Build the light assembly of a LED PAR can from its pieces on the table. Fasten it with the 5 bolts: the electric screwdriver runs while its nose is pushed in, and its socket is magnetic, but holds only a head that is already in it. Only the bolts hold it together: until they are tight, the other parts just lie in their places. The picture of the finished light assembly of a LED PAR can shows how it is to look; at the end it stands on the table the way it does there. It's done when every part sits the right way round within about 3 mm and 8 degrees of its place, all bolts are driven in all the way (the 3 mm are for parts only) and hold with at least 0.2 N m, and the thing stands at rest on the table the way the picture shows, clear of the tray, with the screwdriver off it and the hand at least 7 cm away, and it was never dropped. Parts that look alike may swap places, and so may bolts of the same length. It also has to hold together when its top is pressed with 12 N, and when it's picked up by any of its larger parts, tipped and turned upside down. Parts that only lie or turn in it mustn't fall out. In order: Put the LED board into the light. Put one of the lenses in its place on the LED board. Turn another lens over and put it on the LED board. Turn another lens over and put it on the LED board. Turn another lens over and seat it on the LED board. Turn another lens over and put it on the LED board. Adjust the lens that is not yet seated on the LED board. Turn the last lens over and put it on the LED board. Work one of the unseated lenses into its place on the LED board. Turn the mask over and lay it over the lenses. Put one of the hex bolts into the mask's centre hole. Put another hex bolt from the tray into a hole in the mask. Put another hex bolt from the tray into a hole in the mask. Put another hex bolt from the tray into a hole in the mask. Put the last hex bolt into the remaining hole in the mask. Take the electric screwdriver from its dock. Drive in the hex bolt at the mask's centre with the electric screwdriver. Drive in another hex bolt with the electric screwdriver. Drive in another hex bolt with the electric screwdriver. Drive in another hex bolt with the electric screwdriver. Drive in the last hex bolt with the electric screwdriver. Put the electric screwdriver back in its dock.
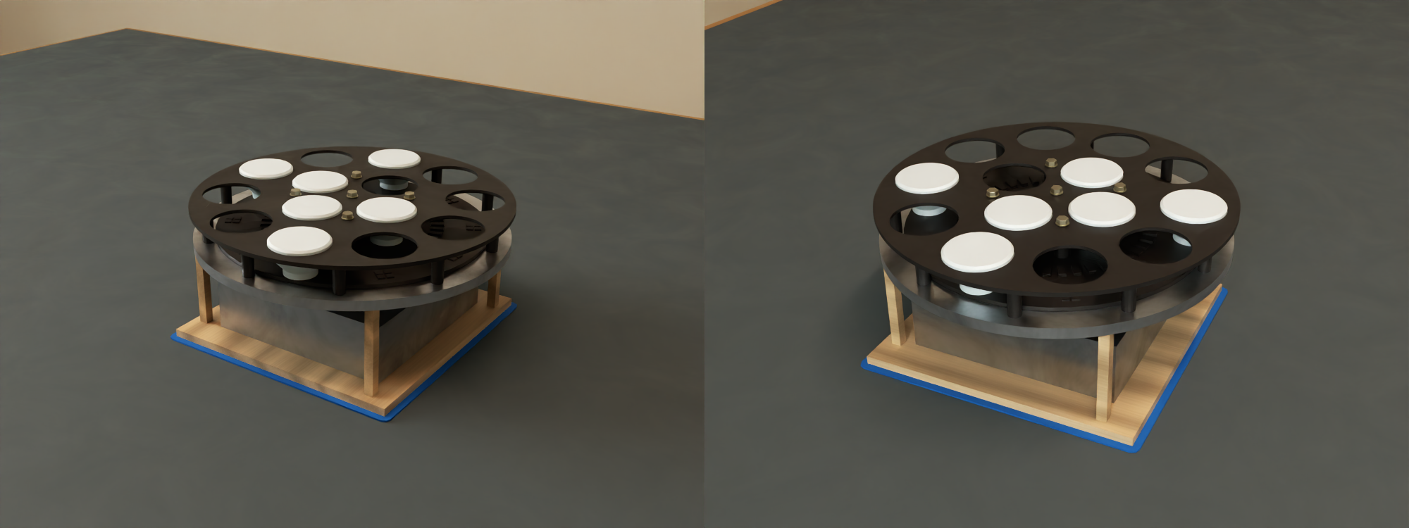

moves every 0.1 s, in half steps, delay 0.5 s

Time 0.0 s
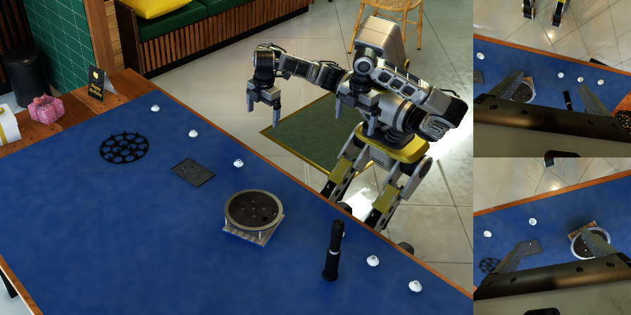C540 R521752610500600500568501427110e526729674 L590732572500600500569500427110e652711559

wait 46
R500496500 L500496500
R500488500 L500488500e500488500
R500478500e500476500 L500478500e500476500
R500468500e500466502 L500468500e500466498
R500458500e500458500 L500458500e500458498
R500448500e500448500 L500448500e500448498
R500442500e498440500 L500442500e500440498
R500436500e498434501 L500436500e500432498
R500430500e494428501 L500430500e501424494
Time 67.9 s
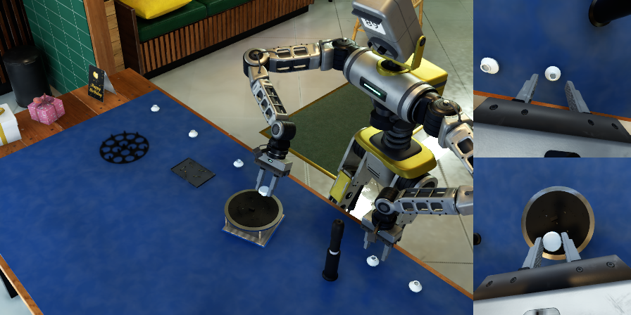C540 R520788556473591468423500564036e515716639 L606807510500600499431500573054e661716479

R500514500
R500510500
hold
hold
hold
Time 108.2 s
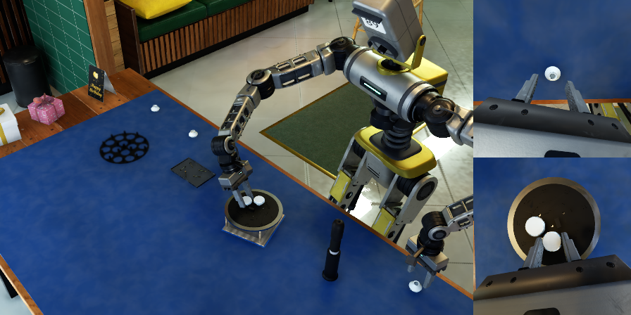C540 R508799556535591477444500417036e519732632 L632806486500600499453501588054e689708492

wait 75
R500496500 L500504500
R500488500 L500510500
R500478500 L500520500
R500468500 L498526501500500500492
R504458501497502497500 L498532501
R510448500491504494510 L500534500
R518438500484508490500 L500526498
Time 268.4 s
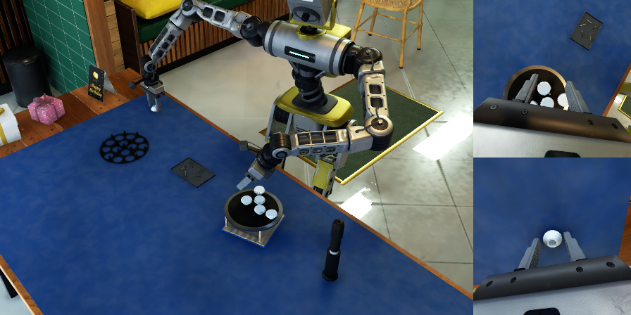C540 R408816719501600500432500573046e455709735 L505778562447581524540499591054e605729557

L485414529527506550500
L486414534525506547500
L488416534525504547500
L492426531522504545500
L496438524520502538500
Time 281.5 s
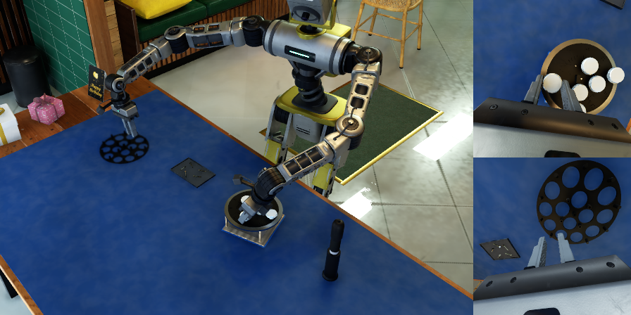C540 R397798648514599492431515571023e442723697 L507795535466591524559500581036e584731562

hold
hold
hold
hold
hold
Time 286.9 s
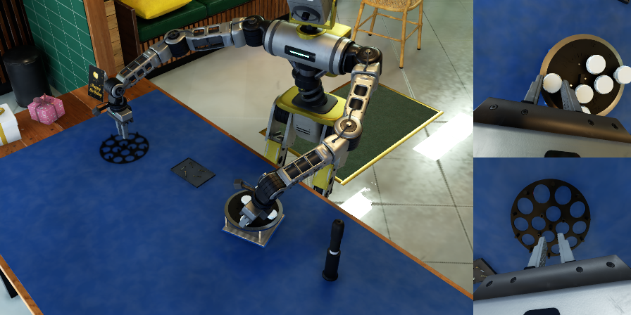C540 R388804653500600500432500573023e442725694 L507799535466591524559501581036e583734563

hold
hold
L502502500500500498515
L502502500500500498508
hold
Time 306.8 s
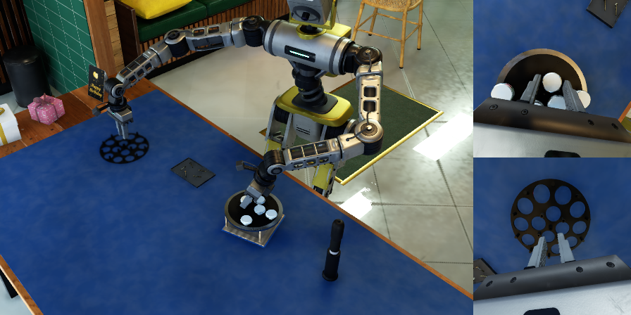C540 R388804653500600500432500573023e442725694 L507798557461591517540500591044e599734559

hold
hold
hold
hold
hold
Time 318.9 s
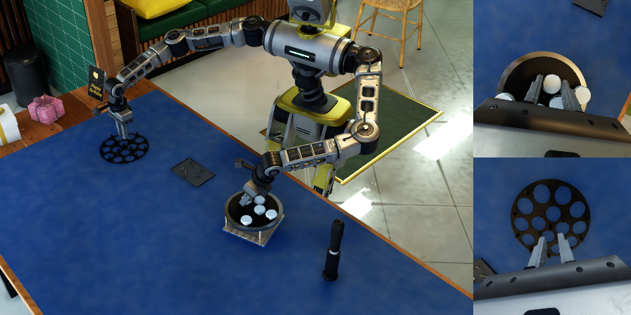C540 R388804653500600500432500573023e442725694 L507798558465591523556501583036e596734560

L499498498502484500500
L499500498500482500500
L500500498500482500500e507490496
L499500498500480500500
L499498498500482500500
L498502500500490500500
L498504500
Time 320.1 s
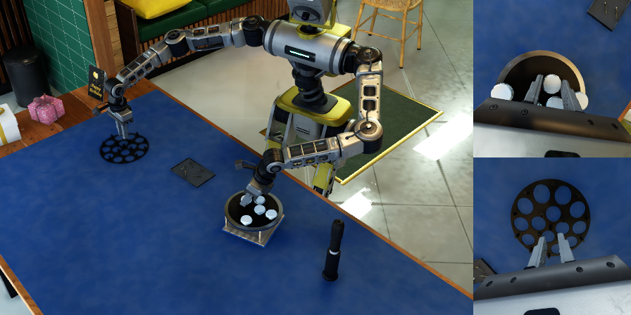C540 R388804653500600500432500573023e442725694 L507798557461591516538500593036e598733559

L500500500
hold
L501500502
hold
L500500500500500500508
L498500500
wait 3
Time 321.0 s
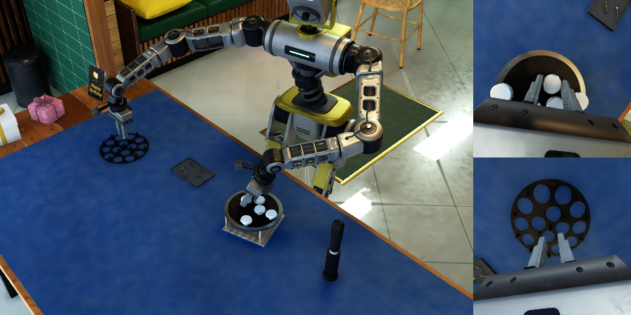C540 R388804653500600500432500573023e442725694 L507798557461591516538500593036e598733559

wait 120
R500502500 L500498500
R499506498 L500492500
R497512495 L500484500
R495520495 L500476500
R495526495 L502470499
R498532493 L507462496499498498500
R497532495 L518456492497496497500
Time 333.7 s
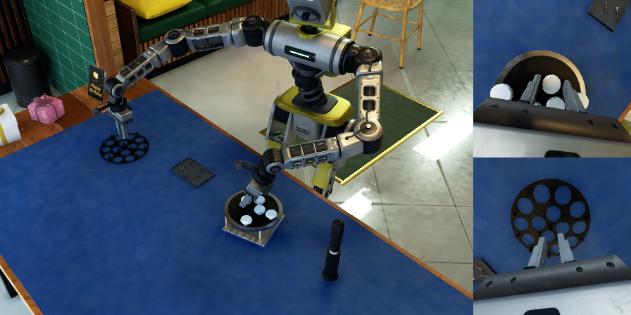C540 R388804653500600500432500573023e442725694 L507798557461591516538500593044e598733559

R499528498 L534452488493494496500
R500522500 L551450484489490495500
R500516500 L571450480487486493500
R500514498 L583450479485486492500
R500512500 L586448476485486492500
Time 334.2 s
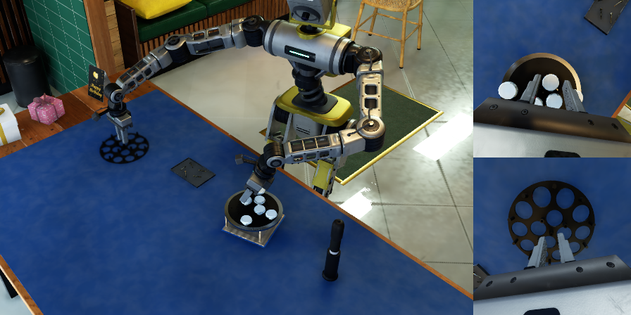C540 R387810652501600500432500573023e443729689 L507791557461591515537501593044e599730558

R500508498500500500477 L589446474485484494500
R500502500 L591448473485484494500
L593450475483484494500
L590448477483484494500
L588448478485486494500
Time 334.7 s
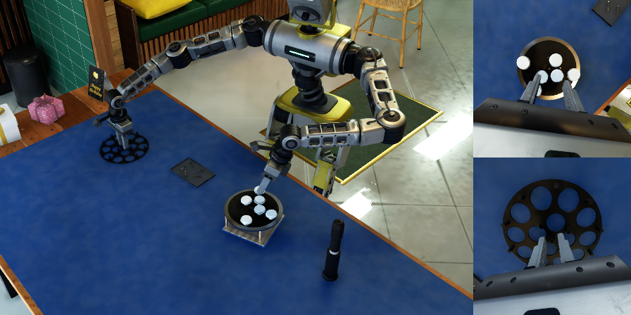C540 R387815651500600500432500573023e444733685 L522777553465593502528509596044e614721556

L588448478485486494500
L583452479484486496500
L573456481484486496500
L558466483488488497500
L536476488492492498500
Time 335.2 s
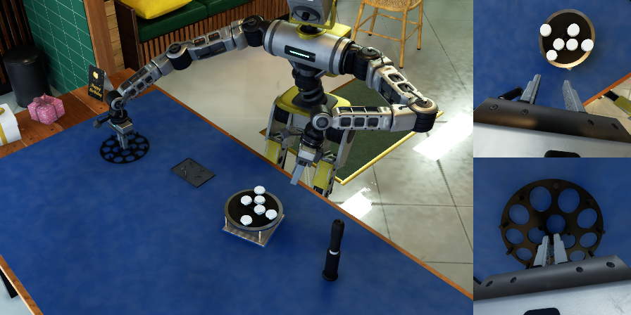C540 R387816651501600500432500573009e444733684 L546763546470594482514523596044e635713560

L520488493496496499500
hold
L502498499
hold
L500500500
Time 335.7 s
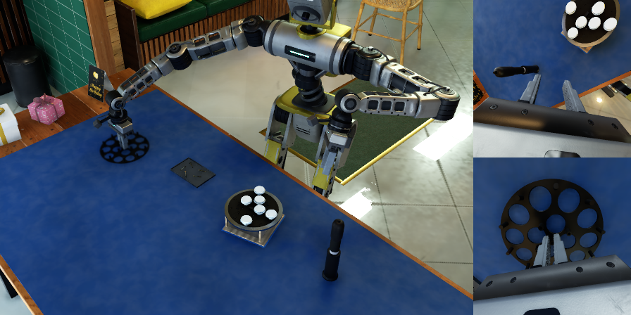C540 R387816651501600500432500573009e444733684 L567751541476591467503535594044e651710569

hold
hold
hold
hold
hold
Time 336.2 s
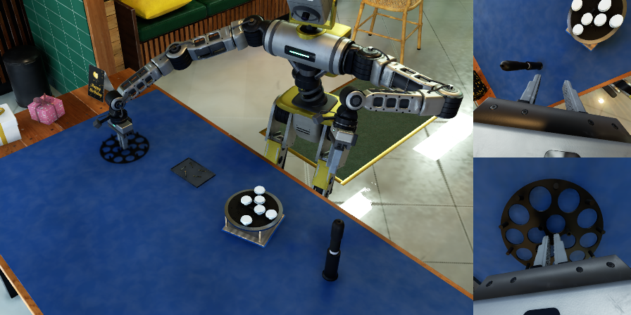C540 R387816651500600500432500573009e444733684 L569749540477591465502537593044e653710570

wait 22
L500500502
R500492498 L492496506505500503500
R502484499 L483494512510498509540
R502470500 L470494521519496517540
R502458499 L459492533527496523540e495494497
R510448494499504498500 L449488541535496527524
R524444487496508493500 L443484546540494528500
R541446477492512484500 L441482549544494529500
R558446465487518476500 L441480549544494531500
R575450455484526471500 L441482549544494529500
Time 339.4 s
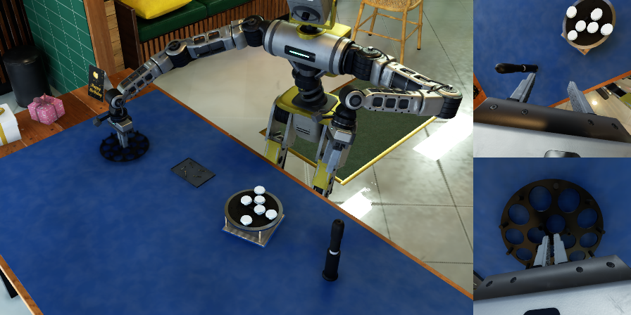C540 R387813651500600500432500573009e443731687 L566748543471591471498530596080e652710570

R584452451485530468500 L443480548547494528500
R589452448486528464500 L443478546547496528500
R590450444487528460500 L444478544545496527500e486510490
R590450444487528460500 L444478544545498526500
R585448447490528458500 L442476545547498526500
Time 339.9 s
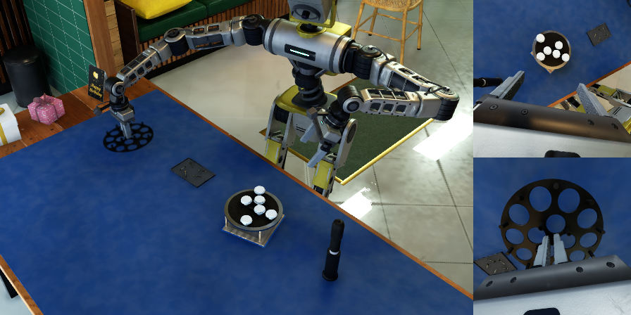C540 R395799646510599494439511579009e442723695 L551744555448586502490492599104e649710568

R584444444492526459500 L442476545548500524500
R584444444494524457500 L444478542546500524500
R586444445494524455500 L452478536542500521500
R588446445496522456500 L462482528535502517500
R590446446498520456500e499498498 L475486519524502512500
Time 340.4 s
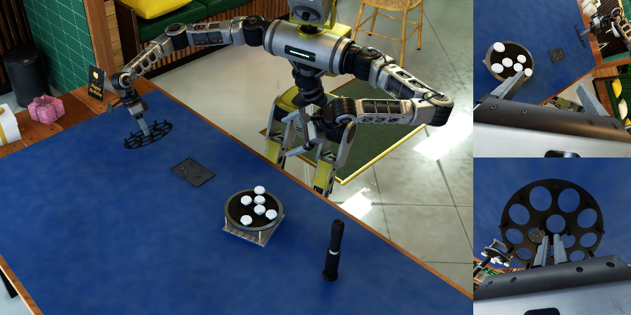C540 R418786632537590476470536588009e442722701 L536739567429563532494449586104e644714565

R588446445499520454500 L485492511515500508500e490512498
R585444447499518454500 L492494506507500504500
R585444449499516454500
R585448449501514453500 L500502500
R585446447502512451500
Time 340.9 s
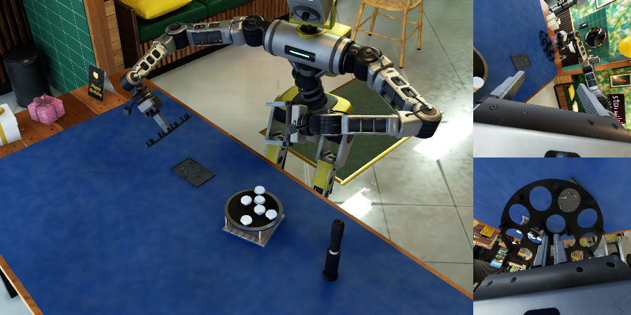C540 R441771618560569460506545589009e442722702 L522733578420531551507420559104e637722562

R584442444502510451500
R582440444503508453500
R581444448503504453500
R580446452504504451500
R579448454504502451500
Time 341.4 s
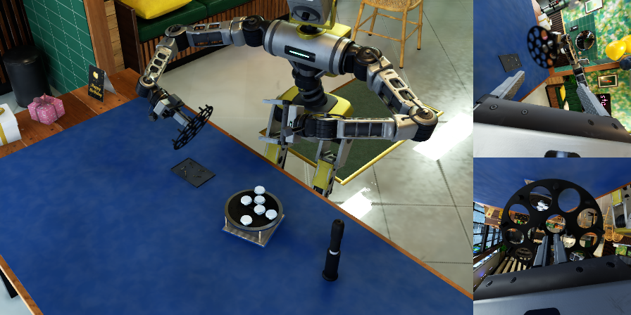C540 R464757604576540449538536585009e442724700 L520732579419525554510416554104e635724561

R577448455503500453500
R572452458504498458500
R562460466503498464500
R545472476502498474500
R528484486502498484500
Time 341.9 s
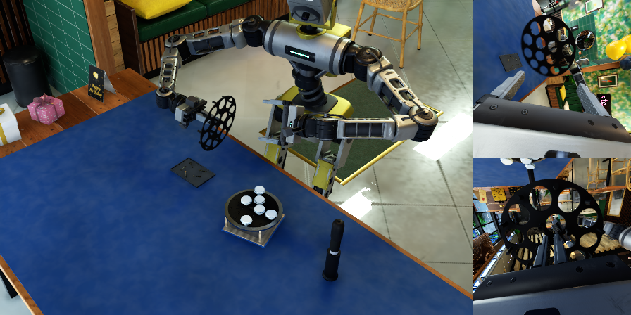C540 R486742589583506445554512583009e443730691 L520732579419525553510416554104e635724561

R512492495500498492500
hold
hold
hold
hold
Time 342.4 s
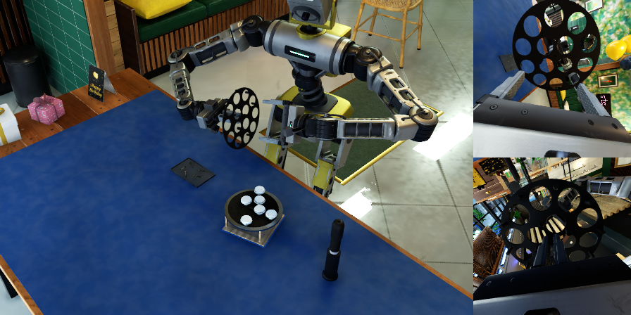C540 R504731579581478446553489584009e447739680 L520732579419525553510416554104e635724561

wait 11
L497500503
L490502508
L482506514
L479508518
L477508519501502502500
L477508519
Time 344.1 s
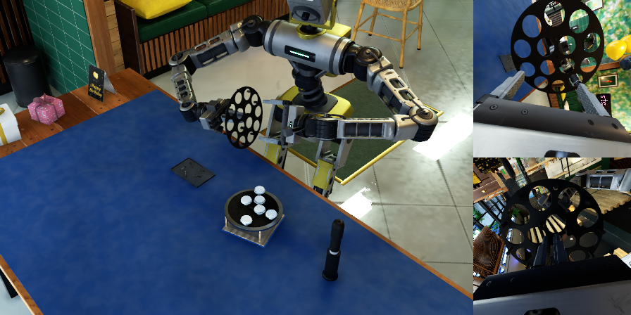C540 R505730578581475447552488584009e447740679 L520732579419525553510416554104e635724561

L478508515500500500500
L484506515
L489502510
L492500506
hold
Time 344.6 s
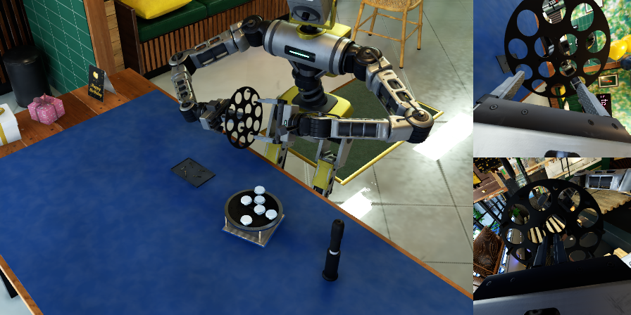C540 R505730578581475447552488584009e447740679 L515733583419524554511416553104e631725560

hold
L500500500500500500477
hold
hold
hold
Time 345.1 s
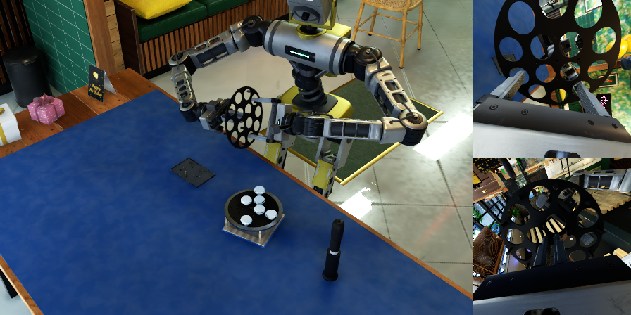C540 R505730578581475447552488584009e447740679 L511735586419524554511416553104e628725559

hold
hold
hold
hold
hold
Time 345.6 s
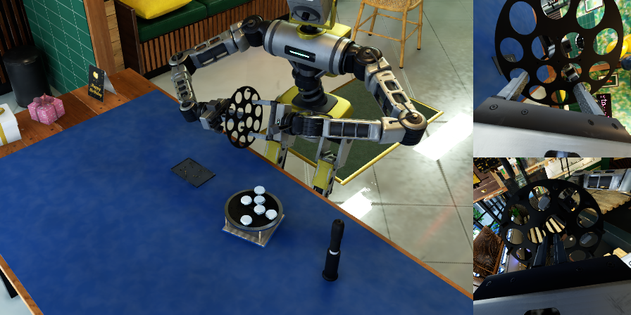C540 R506729579581475447552488585009e447740679 L511735586419524554511416553090e627725559

hold
R500502498500502502518
hold
R500500500500500500500
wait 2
R498500501
R493502504
R483504510
R478506515
R475506519
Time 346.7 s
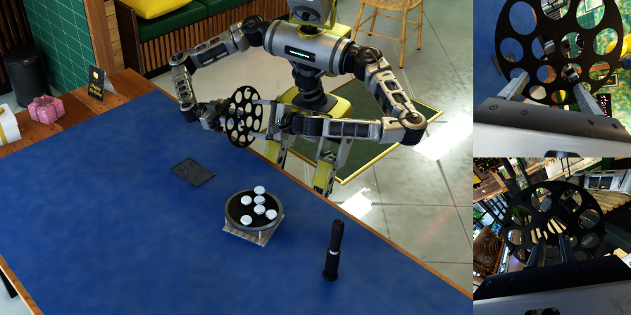C540 R505730578581475446552488584027e447740679 L511734586420524554511416553090e627725559

R475504517
R481504512
R488502507
hold
hold
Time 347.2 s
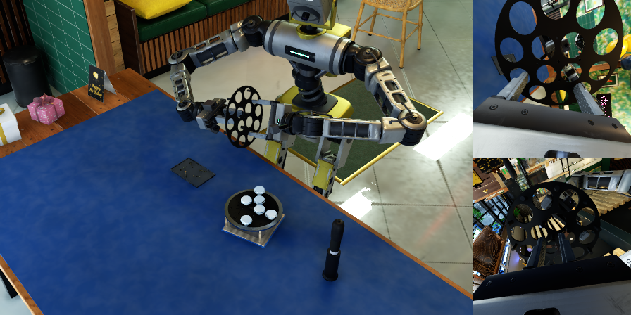C540 R502731581581475446552488584027e447740681 L511735586420524554511416553090e627725559

hold
hold
hold
hold
hold
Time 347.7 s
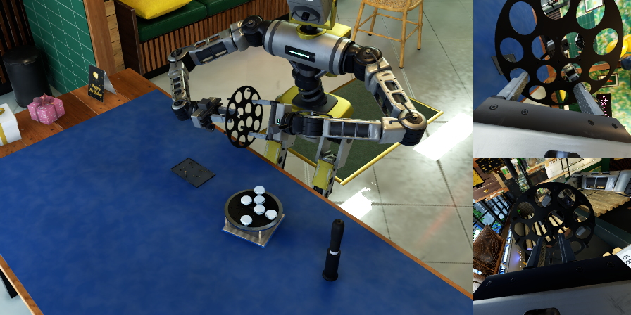C540 R498731583581475446552488584027e446739684 L511735586420524554511416553090e627725559

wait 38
R500502502501500502500 L500500498
R497508503503500505500 L501506494494500499500
R493516504506500510500 L502514490487502495500
R487532509511500521500 L504526483476504488500
R480546516517500531500 L508538477467506482500
R473560524521500540500 L509548471460510478500
R468566529523500547540 L509554465455514474500
R464568530527500548540 L511554462453516472500
R462568528527498548540 L513554462453516472500
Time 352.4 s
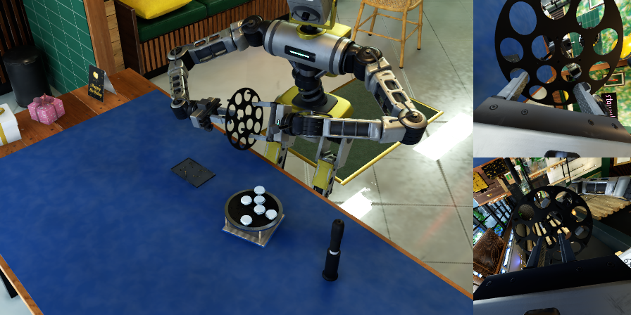C540 R497734584582482446553488584027e446738685 L512737584421530553509420559090e627724559

R462570528527498550540 L514552460456518471500e461462492
R462572530527498550532 L514552460458520469500
R461572534527498548500 L514550460460522470500
R458572535529496548500 L516550461461524468500
R456568535529496548500 L514546460463524466500
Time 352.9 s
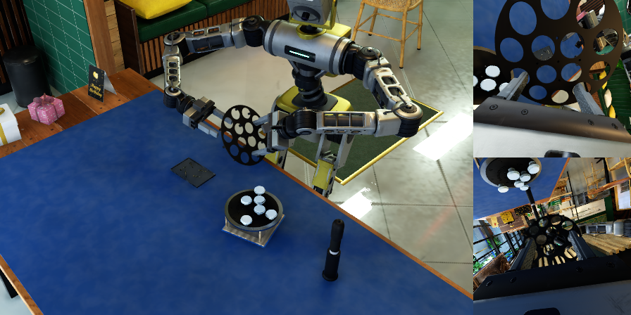C540 R489750591581526446557492582078e442726691 L514750576437565543502446584090e622716557

R456566535529496548500 L514544460465526467500
R454566536527496548500 L516544459467526467500
R454566536527496548500 L516542459471524468500
R452564536529496548500 L511542464478520472500
R455560534529496548500 L508542467484514480500
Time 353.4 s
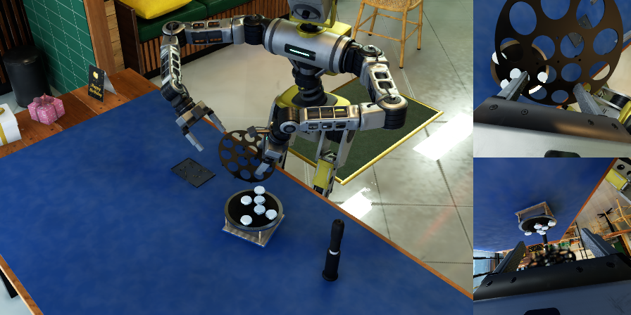C540 R478769599560570461557497582110e441716692 L518763565467592523511480597090e610708555

R457554531526496544500 L509544471493508488500
R465544526522496536500 L508546475497504495500
R475530519517496525500e505494470 L505544481
R485518513511498515500 L501540486
R492508506 L500532492
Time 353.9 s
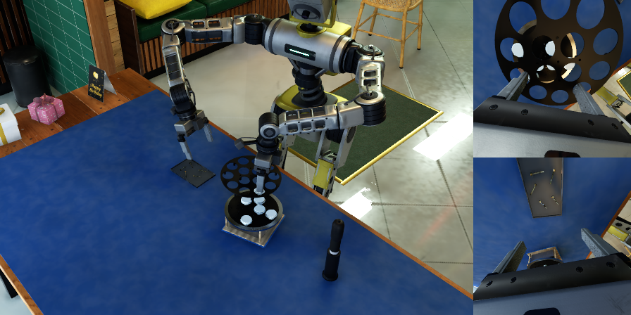C540 R466786609524596484555500583110e441711686 L522775555497600502529499596090e595706556

R498504501501500502500 L499528496
L499518498
L500512498
L500506498
L500502500
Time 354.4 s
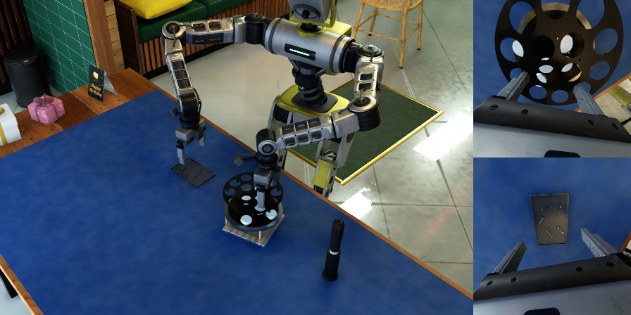C540 R459795614500600500553500585110e442710678 L523786549501600500531500595090e592711557

hold
hold
hold
hold
hold
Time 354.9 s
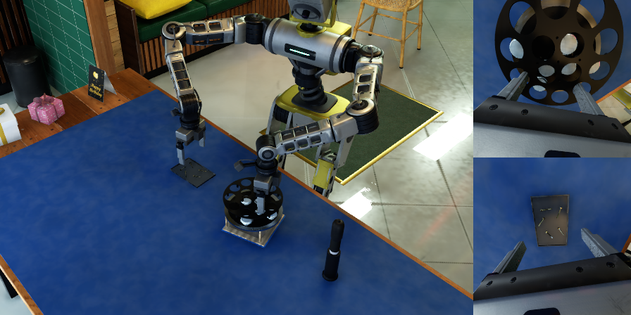C540 R459796614499600500553500585110e442710677 L523790548501600500531500595090e591714557

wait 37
L500502498
L502506499
L502510499
L502514499
L500518500
L500518500
L500516500
L500512500
L500508498
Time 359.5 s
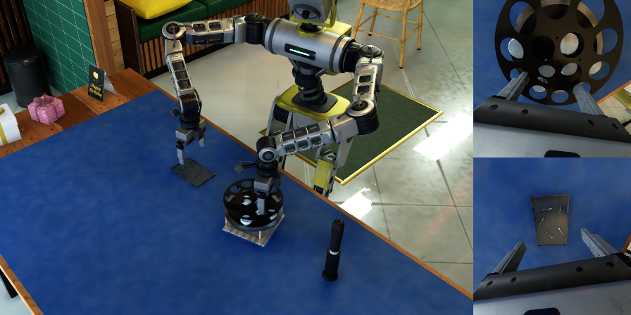C540 R459795614499600500553500585110e442710677 L523792548501600500531500595090e591714557

L500504498
hold
hold
hold
hold
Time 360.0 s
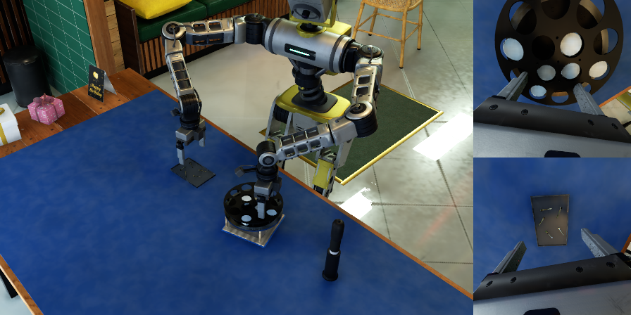C540 R459795614499600500553500585110e442710677 L523796548501600500531500595090e590717557

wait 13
L500500502
L498502501498498501500
L498502501
L500504502500500500500
hold
L500504500
L500504500
L500504502
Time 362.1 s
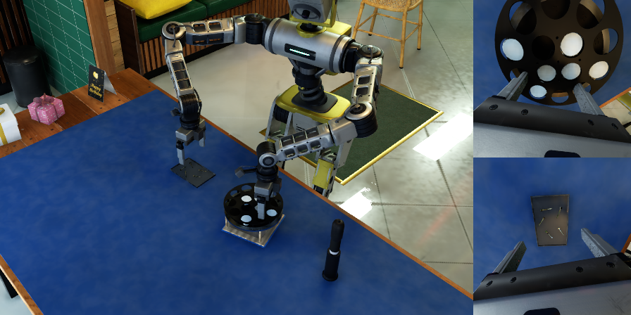C540 R459795614499600500553500585110e442710677 L523796548500600499530501595090e590717557

hold
L500504500
L500506500
L500508500
R500500500 L500508502
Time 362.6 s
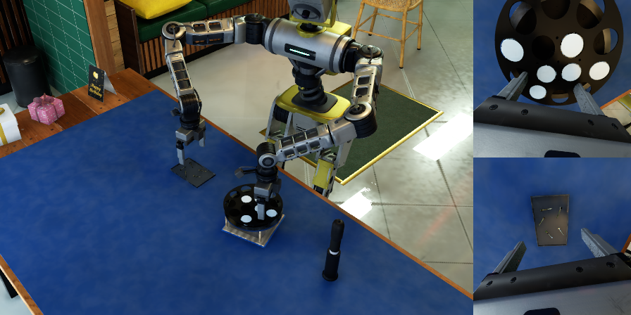C540 R459795614499600500553500585110e442710677 L523797548500600499530501595090e590718558

L500500500
hold
hold
hold
hold
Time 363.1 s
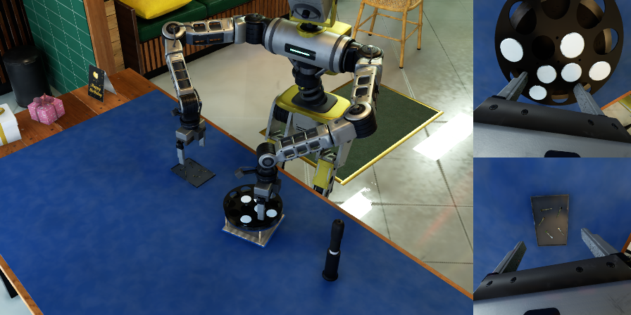C540 R459795614499600500553500585110e442710677 L523798548500600499530501595090e590718558

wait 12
L500502500
L500506500
L500510502
L500512502
hold
hold
hold
